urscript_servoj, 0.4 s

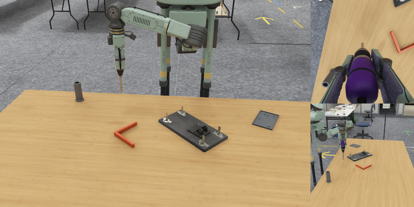R joints -11 111 70 102 -115 -103 -29, 544 -318 266, 0 -1 -100, 93 37 0, 36. Torso joints 611. Base. Camera 1823 -5 788, -86 -10 -50, -11 99 -1
servoj([-0.1959, 1.9455, 1.2232, 1.7750, -2.0147, -1.8005, -0.5074])
rq_move(179)
set_torso([0.611])
set_base([0.000, 0.000, 0.0000])

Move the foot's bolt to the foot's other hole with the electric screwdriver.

servoj([-0.4604, 1.8747, 1.1488, 1.8970, -2.0083, -1.8447, -0.3722])
rq_move(213)
set_torso([0.610])
set_base([0.000, 0.000, 0.0001])
